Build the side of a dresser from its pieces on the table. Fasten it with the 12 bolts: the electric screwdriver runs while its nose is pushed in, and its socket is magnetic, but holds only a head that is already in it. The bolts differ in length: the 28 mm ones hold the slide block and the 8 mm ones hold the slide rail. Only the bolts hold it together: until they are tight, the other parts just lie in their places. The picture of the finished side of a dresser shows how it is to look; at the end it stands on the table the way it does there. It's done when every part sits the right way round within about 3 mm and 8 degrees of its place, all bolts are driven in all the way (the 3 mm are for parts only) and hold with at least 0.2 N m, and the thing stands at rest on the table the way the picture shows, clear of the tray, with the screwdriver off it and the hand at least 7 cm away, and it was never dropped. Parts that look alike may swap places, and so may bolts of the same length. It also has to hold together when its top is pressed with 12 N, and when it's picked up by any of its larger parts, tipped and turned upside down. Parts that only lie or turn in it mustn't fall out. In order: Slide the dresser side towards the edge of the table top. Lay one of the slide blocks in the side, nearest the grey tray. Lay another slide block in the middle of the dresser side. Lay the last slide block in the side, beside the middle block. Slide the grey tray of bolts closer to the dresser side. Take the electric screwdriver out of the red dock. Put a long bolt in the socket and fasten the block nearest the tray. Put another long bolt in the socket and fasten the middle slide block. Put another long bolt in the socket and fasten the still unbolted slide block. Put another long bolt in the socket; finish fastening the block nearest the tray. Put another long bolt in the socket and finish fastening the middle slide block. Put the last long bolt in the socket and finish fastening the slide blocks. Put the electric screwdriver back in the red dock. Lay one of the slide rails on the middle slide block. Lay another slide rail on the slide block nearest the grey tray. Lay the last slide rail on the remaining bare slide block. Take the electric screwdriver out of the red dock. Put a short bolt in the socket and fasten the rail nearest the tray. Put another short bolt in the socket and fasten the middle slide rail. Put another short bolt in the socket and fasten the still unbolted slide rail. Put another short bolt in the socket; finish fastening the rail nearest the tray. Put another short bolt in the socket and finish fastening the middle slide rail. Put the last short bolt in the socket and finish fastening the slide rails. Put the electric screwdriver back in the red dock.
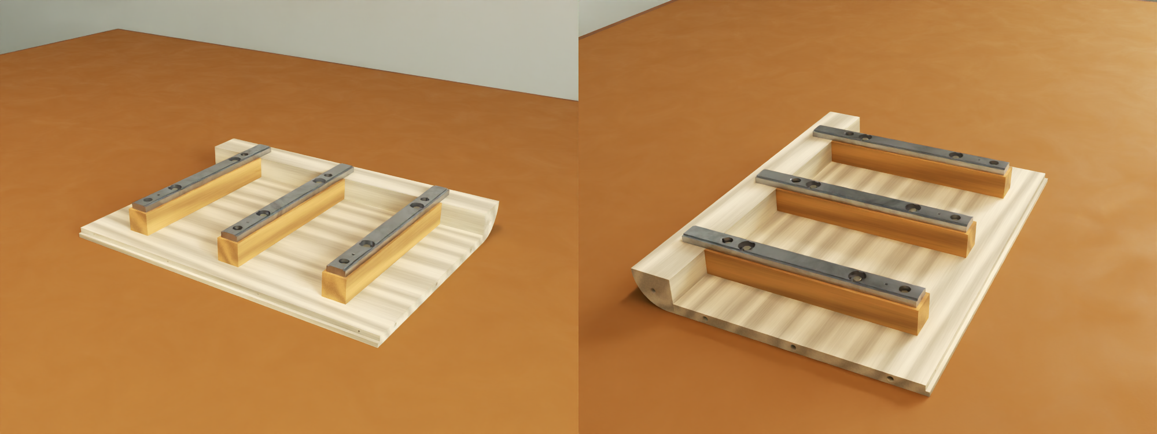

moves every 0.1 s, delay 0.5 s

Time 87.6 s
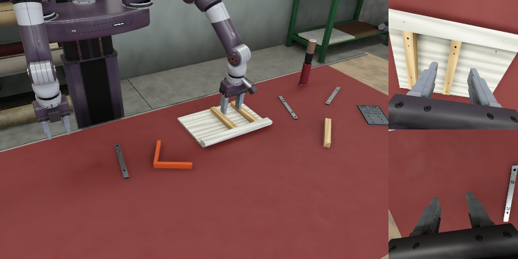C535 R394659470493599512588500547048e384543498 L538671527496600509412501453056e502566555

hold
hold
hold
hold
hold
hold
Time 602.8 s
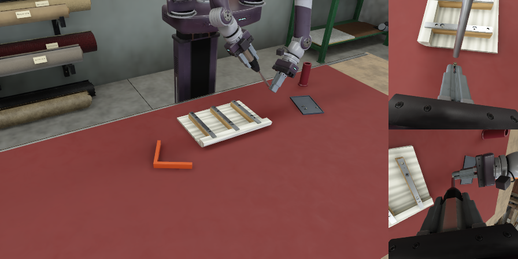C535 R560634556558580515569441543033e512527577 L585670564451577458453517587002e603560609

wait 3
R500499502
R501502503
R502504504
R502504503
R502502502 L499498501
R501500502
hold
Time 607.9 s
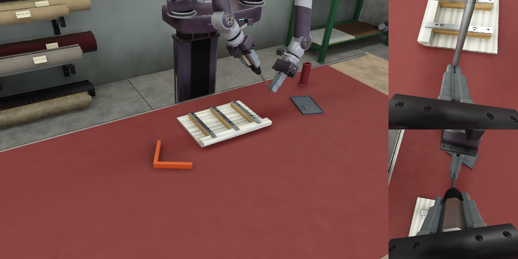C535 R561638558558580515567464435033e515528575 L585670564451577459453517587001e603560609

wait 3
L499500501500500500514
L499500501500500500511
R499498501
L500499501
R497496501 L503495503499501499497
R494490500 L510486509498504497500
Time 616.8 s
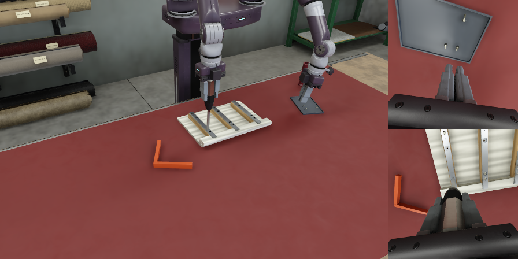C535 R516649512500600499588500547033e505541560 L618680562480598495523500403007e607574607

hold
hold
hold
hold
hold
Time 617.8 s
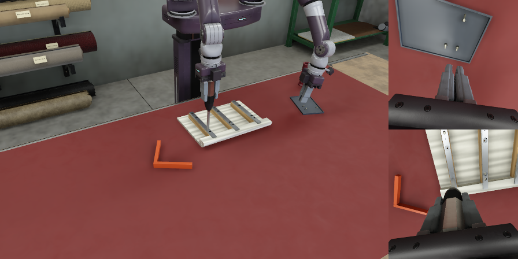C535 R516649512500600499588500548033e505541559 L618680561480598495523500403007e607574607

hold
hold
hold
Re500509502
R497505502500500498500
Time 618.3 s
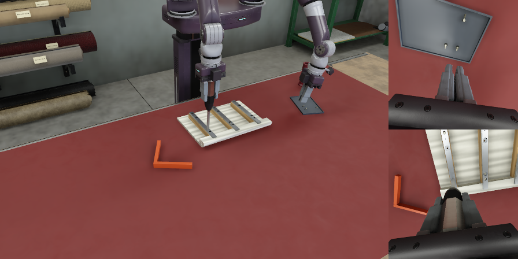C535 R516649512500600499588500547033e505541559 L618680562480598495523500403007e607574607

R492505503499500494500
R487505503499500489500
R483506503500500486500
R482507503500500485500
R482508505499500487500
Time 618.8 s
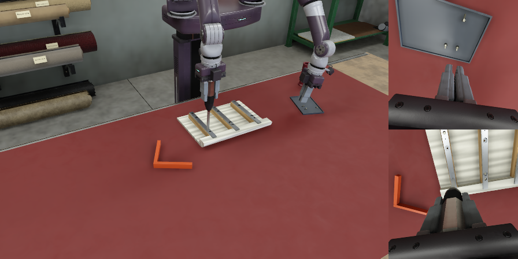C535 R516649512500600499588500547033e504542561 L618681562480598495523500403007e607574607

R486507505499501491500
R492504504500501496500 L501500501
R497501502
R498499501
R496495502
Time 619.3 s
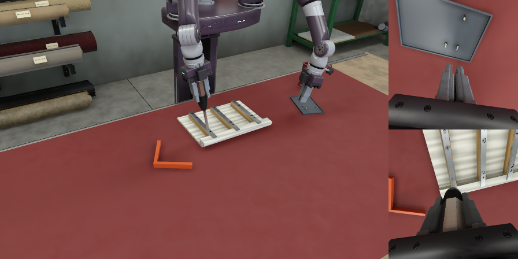C535 R507650513529596496584476548033e490542560 L618680561480598495523500403007e607574607

R494489503
R493482503
R496475502
R505471506501499499500
R521471516502499497500
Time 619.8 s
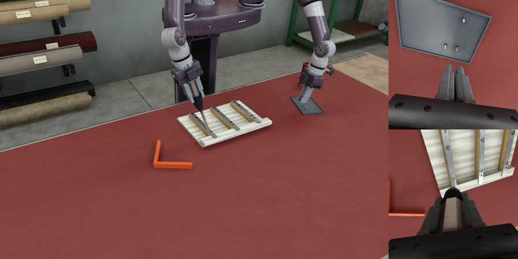C535 R505650513534594496583472548033e487542560 L618681561480598495523500403007e607574607

R534478525503499495500
R540487530504499494500
R542494533505499493500
R542498535505499492500
R541498536505499492500
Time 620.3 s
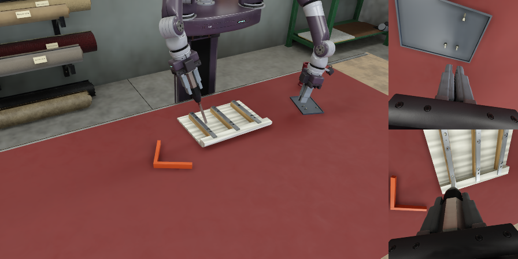C535 R505639515534594496583472548033e488533566 L618680561480598496523500403007e607574607

R541498536505499493500
R541499535505499493500
R541499535505499493500
R539498534505499493500
R536497531504499493500
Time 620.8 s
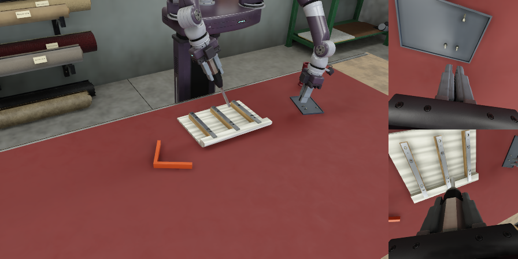C535 R527635531544590504579459546033e497528572 L618680561480598496523500403007e607574607

R532497526504499494500
R524498520503499495500
R515498513
R507498507
hold
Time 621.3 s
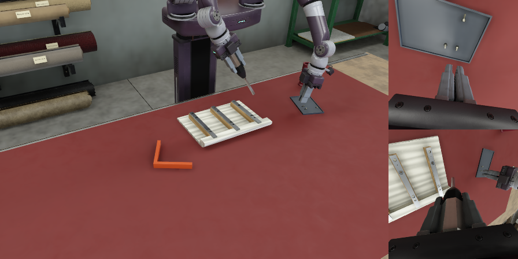C535 R549635549554583512572447544033e507528577 L618680561480598495523500403007e607574607

hold
hold
hold
hold
hold
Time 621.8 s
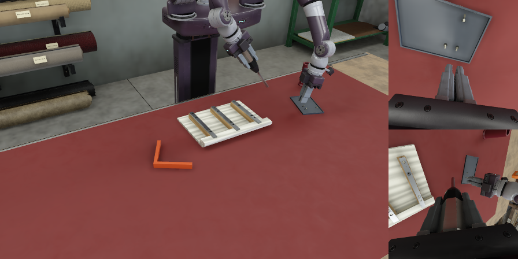C535 R559635556558580515569442543033e511528579 L618680561480598495523500403007e607574607

R499499501500500499500
hold
hold
hold
hold
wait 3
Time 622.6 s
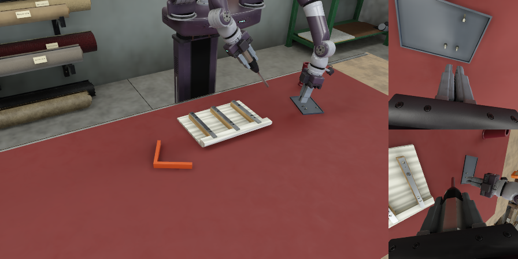C535 R559635556559579515569441543033e510529578 L618680561480598495523500403007e607574607

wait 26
L501503501500499501500
L504509502499497503500
R500498501 L506513502499495504500
L506513502499495503500
L504511501499497502500
L502509501
L500506501
hold
hold
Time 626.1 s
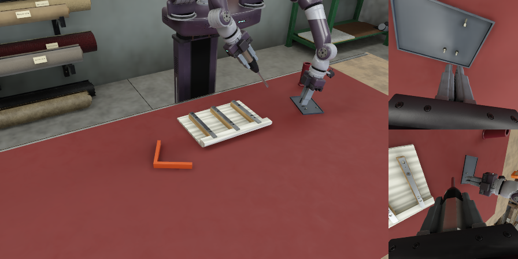C535 R559635556559579515569441543033e510528578 L620686562476597494529501404007e610580608

L500499501
hold
hold
L499500501
L499502501
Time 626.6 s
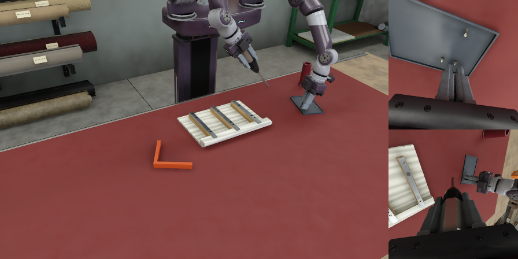C535 R559635556559579515569441543033e510528578 L621689562475597493530501404007e611583608

L500502501
L500501501
L499501501
L499501501
L500501501
hold
L499499501
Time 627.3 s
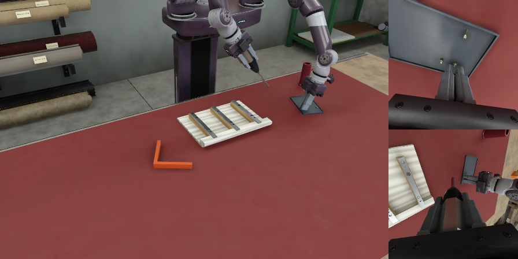C535 R559635556559579515569441543033e510528578 L621690562475597493530501404007e611584608

hold
hold
hold
hold
L500499501500500500497
hold
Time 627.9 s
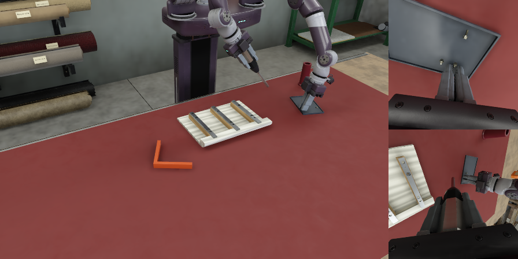C535 R559635556559579515569441543033e510529578 L621690562475597493530501404007e611585607

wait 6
L499495501500500500497
L500487500
L500482500
L500482501500500500505
L499487501
